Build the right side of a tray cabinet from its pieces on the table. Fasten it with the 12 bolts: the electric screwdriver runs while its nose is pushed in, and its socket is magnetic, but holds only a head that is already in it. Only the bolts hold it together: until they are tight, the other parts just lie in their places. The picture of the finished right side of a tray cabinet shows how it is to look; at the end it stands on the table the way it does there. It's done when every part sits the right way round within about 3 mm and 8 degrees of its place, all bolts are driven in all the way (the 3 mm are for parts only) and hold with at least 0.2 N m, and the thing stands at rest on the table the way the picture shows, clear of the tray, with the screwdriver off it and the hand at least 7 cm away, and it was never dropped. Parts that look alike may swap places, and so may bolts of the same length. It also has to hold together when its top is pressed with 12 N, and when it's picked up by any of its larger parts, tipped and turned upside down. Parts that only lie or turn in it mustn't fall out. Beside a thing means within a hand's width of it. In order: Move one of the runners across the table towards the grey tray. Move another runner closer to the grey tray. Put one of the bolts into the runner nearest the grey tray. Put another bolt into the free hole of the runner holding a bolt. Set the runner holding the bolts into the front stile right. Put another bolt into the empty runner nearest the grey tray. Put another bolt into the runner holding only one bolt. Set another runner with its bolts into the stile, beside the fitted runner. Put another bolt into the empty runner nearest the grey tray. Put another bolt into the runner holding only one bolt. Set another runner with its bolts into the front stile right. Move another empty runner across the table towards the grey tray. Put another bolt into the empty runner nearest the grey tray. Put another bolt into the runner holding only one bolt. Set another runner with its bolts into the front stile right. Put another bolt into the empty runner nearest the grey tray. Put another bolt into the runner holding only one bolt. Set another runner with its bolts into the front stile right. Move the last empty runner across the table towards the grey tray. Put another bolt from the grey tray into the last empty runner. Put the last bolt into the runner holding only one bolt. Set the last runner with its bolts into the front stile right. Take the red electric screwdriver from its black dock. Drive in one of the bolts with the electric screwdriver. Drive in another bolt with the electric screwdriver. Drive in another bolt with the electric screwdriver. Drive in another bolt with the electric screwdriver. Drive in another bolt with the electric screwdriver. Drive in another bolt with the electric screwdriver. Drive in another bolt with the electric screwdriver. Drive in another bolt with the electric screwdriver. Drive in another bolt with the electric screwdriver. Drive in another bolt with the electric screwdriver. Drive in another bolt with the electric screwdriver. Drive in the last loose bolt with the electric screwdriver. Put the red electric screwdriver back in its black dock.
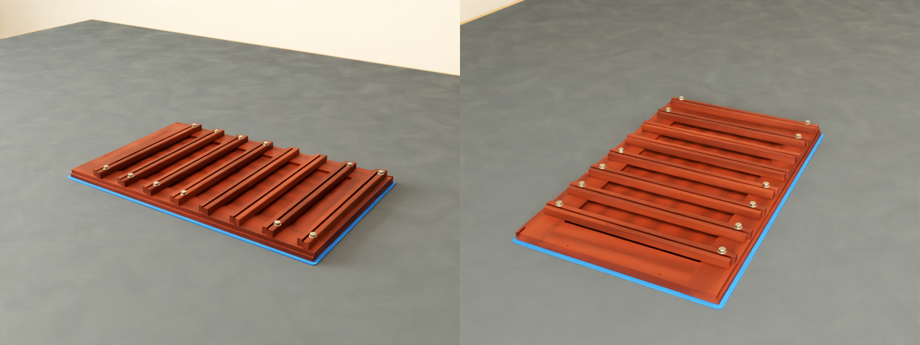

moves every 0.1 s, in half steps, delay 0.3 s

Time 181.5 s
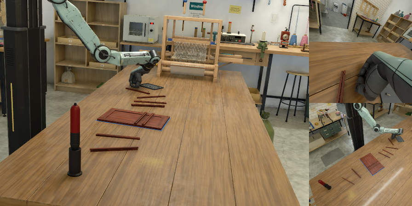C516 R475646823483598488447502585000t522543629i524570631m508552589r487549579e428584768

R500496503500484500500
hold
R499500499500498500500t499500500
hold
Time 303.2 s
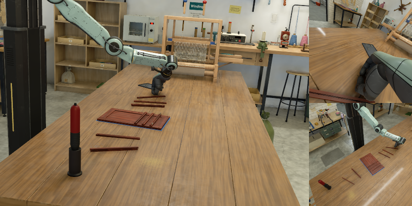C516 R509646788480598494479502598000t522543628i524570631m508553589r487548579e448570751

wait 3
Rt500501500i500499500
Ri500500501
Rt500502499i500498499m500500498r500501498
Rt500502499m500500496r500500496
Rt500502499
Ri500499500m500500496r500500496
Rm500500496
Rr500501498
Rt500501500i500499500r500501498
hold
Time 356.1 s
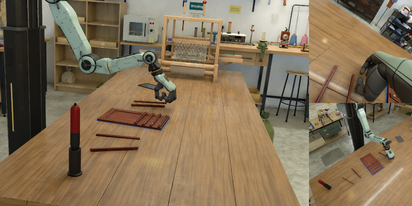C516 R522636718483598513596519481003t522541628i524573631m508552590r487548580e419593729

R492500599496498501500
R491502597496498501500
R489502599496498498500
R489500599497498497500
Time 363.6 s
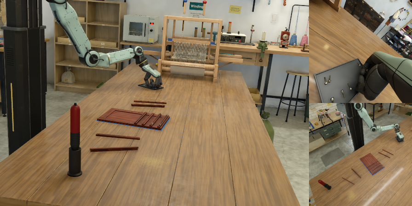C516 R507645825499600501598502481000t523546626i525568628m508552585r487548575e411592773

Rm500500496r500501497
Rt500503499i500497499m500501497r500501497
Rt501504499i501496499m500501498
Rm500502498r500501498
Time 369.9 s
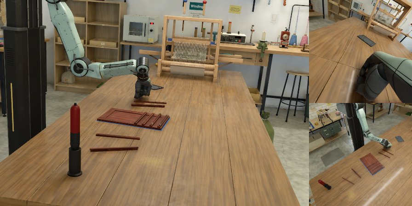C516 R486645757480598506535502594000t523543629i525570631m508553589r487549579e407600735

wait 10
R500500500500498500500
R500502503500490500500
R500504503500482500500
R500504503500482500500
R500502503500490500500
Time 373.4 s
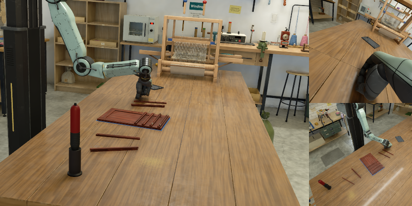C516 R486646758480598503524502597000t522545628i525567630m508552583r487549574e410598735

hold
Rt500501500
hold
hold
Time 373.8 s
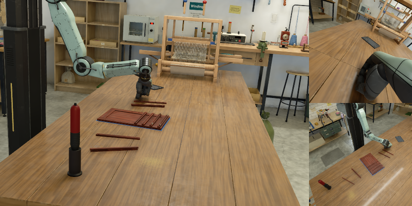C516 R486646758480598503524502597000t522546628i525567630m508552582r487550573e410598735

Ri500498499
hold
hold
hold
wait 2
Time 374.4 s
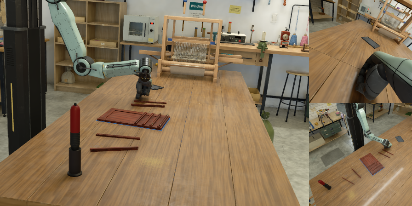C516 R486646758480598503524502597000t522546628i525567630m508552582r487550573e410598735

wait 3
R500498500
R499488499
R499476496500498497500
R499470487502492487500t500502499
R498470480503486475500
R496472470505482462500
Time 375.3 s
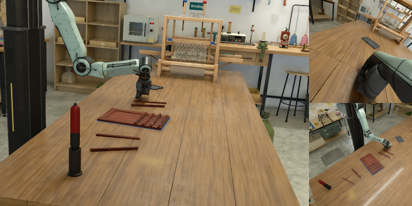C516 R486644757480598503524502597000t522546628i525567630m508552582r487550573e410598735

R494476462507478455500
R492484460503476453500t501502499
R494494462498478452500
R495504463497480450500
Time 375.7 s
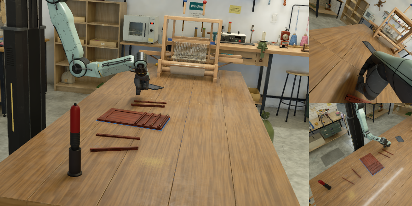C516 R487637751507600506510493599000t522546628i525567630m508552582r487550573e403601734

R494510464495480452500
R494512470493482457500
R495514474492486463500
R498518483496494479500
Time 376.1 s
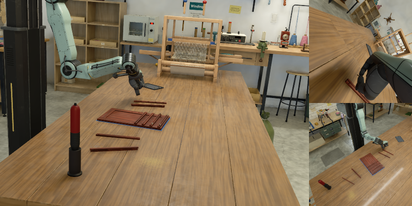C516 R487637743542590509491494599000t523546628i525567630m508552582r487550573e391604734

R500520492497498491500
hold
R500504500
hold
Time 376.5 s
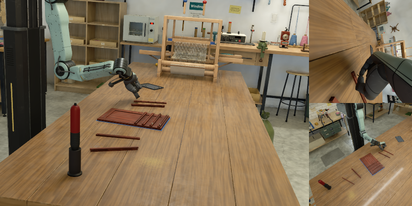C516 R487640739557582510484500599000t523546628i525567630m508552582r487550573e385605735

hold
hold
hold
hold
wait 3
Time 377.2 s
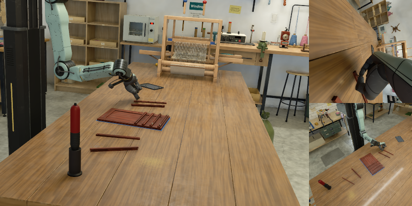C516 R487640739557582509484500599000t523546628i525567630m508552582r487550573e384605735

hold
R501504499
R501506499
hold
Rt499502499
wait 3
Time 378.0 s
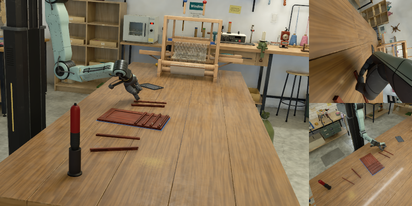C516 R487641739557582509484500599000t523546628i525567630m508552582r487550573e385605735

hold
hold
hold
hold
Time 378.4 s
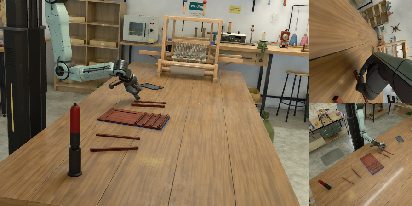C516 R487641739557582509484500599000t522546628i525567630m508552582r487550573e385605735

Rt501501500
hold
R499500501
Rt500502499
R499500501
hold
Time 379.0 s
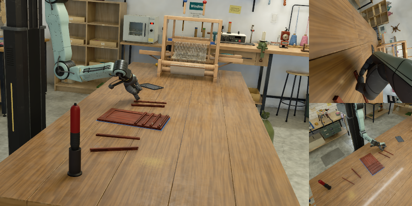C516 R487641739557582509484500599000t522546628i525566630m508552582r487550573e384605735

hold
hold
hold
hold
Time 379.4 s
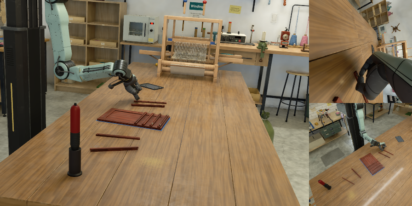C516 R487641739557582509484500599000t522546628i525567630m508552582r487550573e384605735

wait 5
R500502500
hold
R500502500
hold
hold
hold
hold
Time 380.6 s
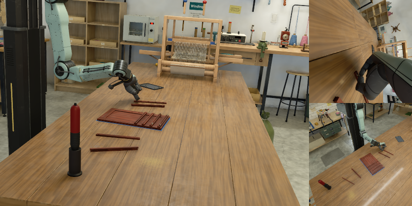C516 R487642739557582509484500599000t522546628i525567630m508552582r487550573e384605735

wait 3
R500500500500500497500
R497500500502500490500
R494500500503500483500
R493500498503500477500
R494500497504500472500
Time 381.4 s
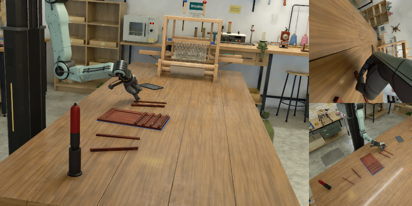C516 R487641739558581509484500599000t522546628i525567630m508552582r487550573e383605736

R494502500505500470500
R494504500505500470500
R494504500505500470500
R494504500504500472500
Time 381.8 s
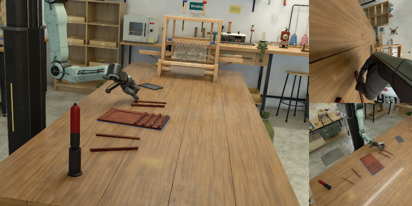C516 R486641739570570511484500599000t522546628i525567630m508552582r487550573e377606738

R494502500502500473500
R496502498503500477500
R499502499502502487500
R500502500
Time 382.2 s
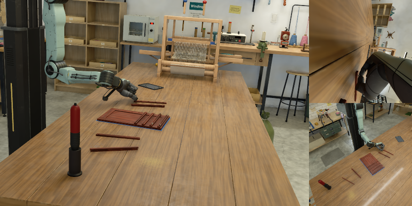C516 R486641739584553514484500599000t522546628i525567630m508552582r487550573e370606741

hold
hold
hold
hold
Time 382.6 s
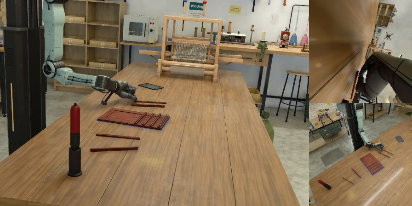C516 R485641739589543514484500599000t522546628i525567630m508552582r487550573e367606743

Rt500501500i500499500
Rt500499500i500501500
hold
hold
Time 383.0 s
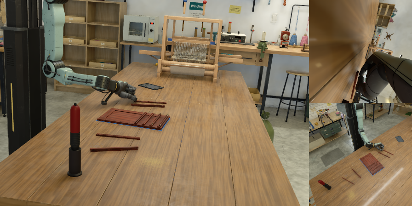C516 R485641739589544514485500599000t522546628i525567630m508552582r487550573e367606743

Rt500497500i499503500m500500502r500499502
Rm500499504r500499505
Rt500497500m500500506r500499505
Ri500501500m500499504r500499504
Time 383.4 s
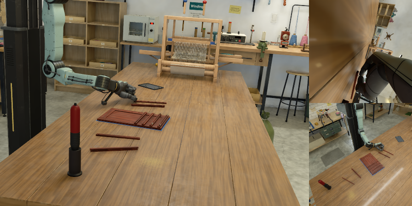C516 R485641739589544514485500599000t522545628i525567630m508552582r487550573e367606743

Rm500500503
Rm499501502r500500502
hold
hold
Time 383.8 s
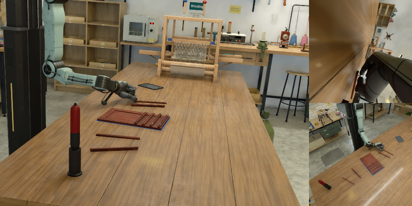C516 R485641739589544514485500599000t522542628i524570630m508552588r487548578e367606743

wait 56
R501494501
R501484504501498501500
R507476510503500509500
R518476519508502526500
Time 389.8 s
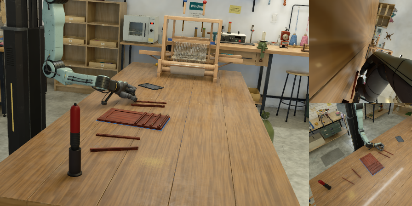C516 R485641739589544514485500599000t522542628i524571630m508553589r487549580e367606743

R526482528512502541500
R533486535513504548500
R534490539513506554500
R532494542511508555500
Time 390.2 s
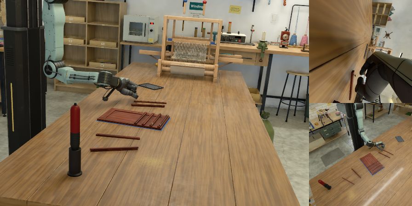C516 R487637741585551515485496599000t522542628i524571630m508553589r487549580e369606741

R530496543510510557500i500501500
R526498544507514557500
R526498544503518555500
R524498546499520554500
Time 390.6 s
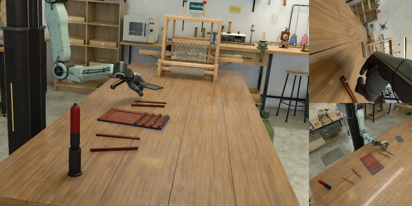C516 R493636750559579517494483598000t522542628i524571630m508553589r487549580e384605736

R526498547496522554500t500499500
R523498547495524552500
R521498549493526551500
R520500550489528549500
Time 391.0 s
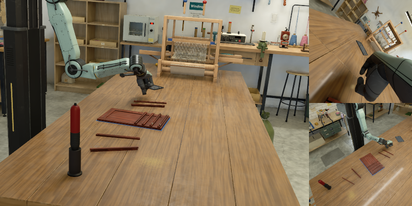C516 R497637760523597513514483598001t522542628i524571630m507553589r487549580e401601735

R519498551485530545500
R516494551482534542500
R514492550479536539500
R513488551476538536500
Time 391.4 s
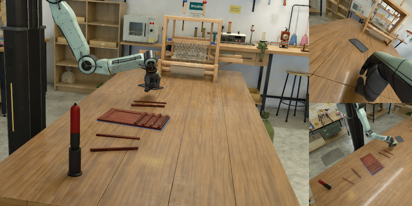C516 R501637770485599505537501593002t522541628i524571630m507553589r487549580e418595739

R511486553475538535500i499501500
R510486554474540530500
R509488553472542526500
R507490551470544523500
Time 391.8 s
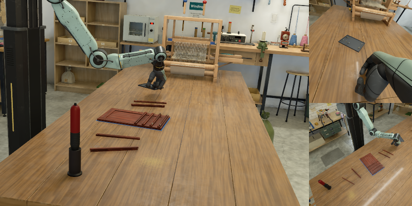C516 R503635781455589498556529578002t522541628i524571630m507553589r487549580e430587746

R504490551467544518500t500499500
R503490550467544512500
R500492550467546509500
R499494548467546506500
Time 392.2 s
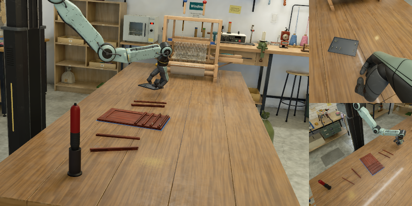C516 R504632794434575498567560543002t522541628i524572630m507553589r487549580e440577758

R496496548466546502500
R495500547466548499500
R493502545465548495500
R491506542466546491500
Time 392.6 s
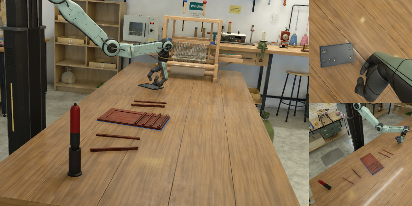C516 R504631803429571503571570507003t522540628i524572630m507553589r487549580e442573766

R491506542469546485500
R488508539469546479500
R486508538471544478500
R484510538474544475500
